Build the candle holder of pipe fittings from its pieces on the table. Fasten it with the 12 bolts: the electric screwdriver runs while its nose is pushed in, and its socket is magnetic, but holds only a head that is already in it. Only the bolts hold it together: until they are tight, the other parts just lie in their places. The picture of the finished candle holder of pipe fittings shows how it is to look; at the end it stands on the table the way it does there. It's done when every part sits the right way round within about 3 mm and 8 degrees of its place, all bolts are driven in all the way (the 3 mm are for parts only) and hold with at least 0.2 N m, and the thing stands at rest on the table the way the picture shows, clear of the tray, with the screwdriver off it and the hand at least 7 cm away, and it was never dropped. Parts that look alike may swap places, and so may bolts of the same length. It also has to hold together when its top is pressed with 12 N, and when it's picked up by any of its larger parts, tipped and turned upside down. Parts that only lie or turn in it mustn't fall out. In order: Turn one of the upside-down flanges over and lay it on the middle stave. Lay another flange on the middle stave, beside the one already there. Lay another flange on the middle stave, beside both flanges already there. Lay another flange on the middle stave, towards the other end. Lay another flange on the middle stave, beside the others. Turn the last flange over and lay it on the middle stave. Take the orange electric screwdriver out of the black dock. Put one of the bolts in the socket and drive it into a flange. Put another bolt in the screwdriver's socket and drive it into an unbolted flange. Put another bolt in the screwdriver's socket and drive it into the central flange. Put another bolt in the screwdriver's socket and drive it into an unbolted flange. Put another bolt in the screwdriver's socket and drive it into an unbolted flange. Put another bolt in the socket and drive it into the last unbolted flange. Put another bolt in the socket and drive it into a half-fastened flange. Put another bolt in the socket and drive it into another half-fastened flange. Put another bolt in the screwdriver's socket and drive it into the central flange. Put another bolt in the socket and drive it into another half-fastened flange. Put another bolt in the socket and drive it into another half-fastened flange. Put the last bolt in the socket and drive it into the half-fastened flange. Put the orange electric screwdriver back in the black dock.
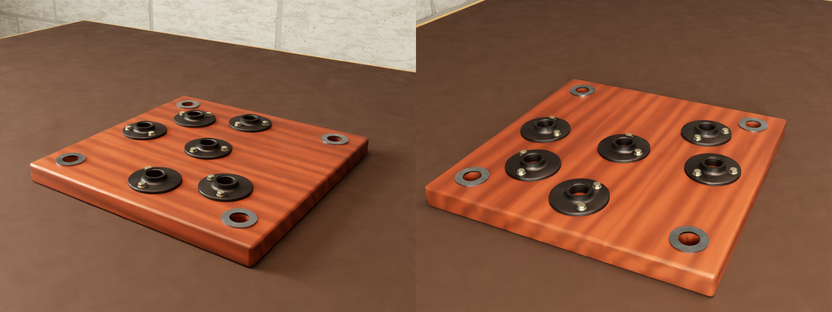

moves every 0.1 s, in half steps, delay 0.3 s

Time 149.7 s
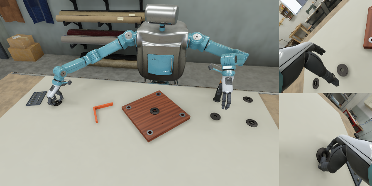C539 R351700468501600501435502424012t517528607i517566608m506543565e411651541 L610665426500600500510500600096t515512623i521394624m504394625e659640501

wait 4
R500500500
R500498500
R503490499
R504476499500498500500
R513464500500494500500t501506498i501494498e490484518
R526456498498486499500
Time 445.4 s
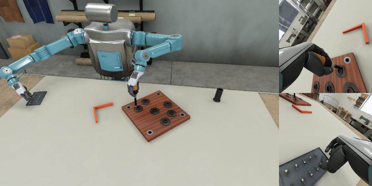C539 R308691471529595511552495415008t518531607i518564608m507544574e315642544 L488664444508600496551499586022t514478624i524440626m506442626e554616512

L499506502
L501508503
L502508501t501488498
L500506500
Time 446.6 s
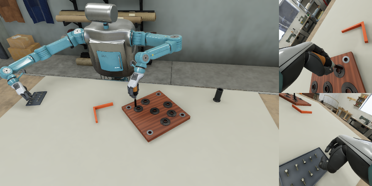C539 R308691471529595511552495415008t518531607i518564608m507544574e315642544 L488667444508600496551499586022t515478625i524440626m506442626e554617512

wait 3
L500500500t501486497i498509497m500505498
L500504500t502478494i498513495m500509496
L500508500t502473492i497515494m500511495
L500512500t502471491i497516494m499512495
L500512500
hold
L502510501
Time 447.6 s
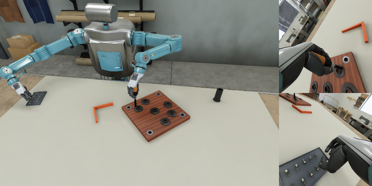C539 R308691471529595511552495415008t518531607i518564608m507544574e315642544 L488667444508600496551499586021t515477624i524441626m506443625e554617512

L502512501t504471491
hold
hold
L502512501
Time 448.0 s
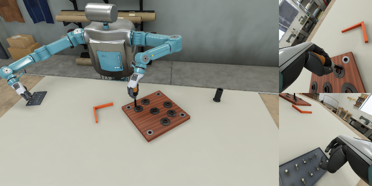C539 R308691471529595511552495415008t518531607i518564608m507544574e315642544 L488668444507600496551499586020t514477624i524441626m505443625e554617512

hold
hold
hold
L502512501
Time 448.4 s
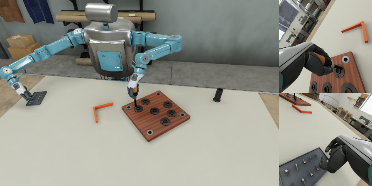C539 R308691471529595511552495415008t518531607i518564608m507544574e315642544 L488668444507600496551499586020t514477624i524441626m505443625e554618512

hold
hold
hold
L502512501
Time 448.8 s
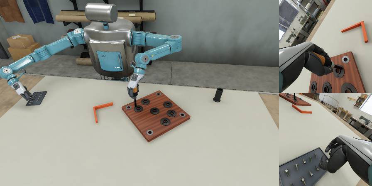C539 R308691471529595511552495415008t518531607i518564608m507544574e315642544 L488668444508600496551499586020t514477624i524441626m505443625e554618512

hold
hold
hold
hold
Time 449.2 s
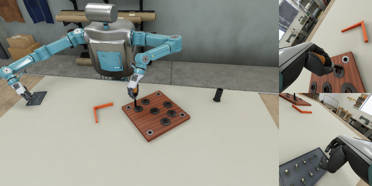C539 R308691471529595511552495415008t518531607i518564608m507544574e315642544 L488669444508600496551499586020t514477624i524441626m505443625e554618512

L502512501
hold
hold
hold
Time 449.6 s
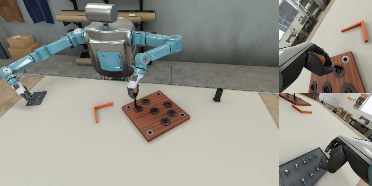C539 R308691471529595511552495415008t518531607i518564608m507544574e315642544 L488669444508600496551499586020t514477624i524441626m505443625e554618512

hold
L502512501i497516494
hold
hold
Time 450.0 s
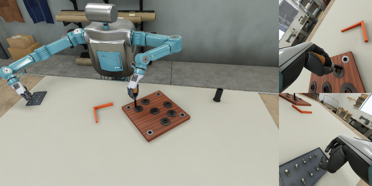C539 R308691471529595511552495415008t518531607i518564608m507544574e315642544 L488669444508600496551499586020t514477624i524441626m505443625e554618512

hold
hold
L499512502t496471491m501507497
Lt492471491i496517493m501505497
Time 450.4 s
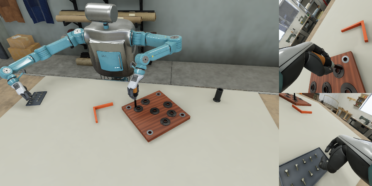C539 R308691471529595511552495415008t518531607i518564608m507544574e315642544 L488669444508600496551500586020t515477624i525441626m505444625e554618512

Lt492471491
Lm500508496
Lt498472491m499510495
Li496516494
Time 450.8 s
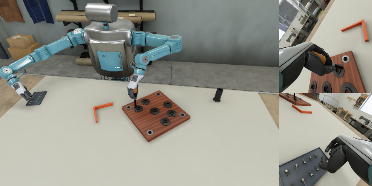C539 R308691471529595511552495415008t518531607i518564608m507544574e315642544 L488669444508600496551499586020t519477625i526440626m506445625e554618511

Lt501472491e493646496
hold
Lt503471491
Li496513495
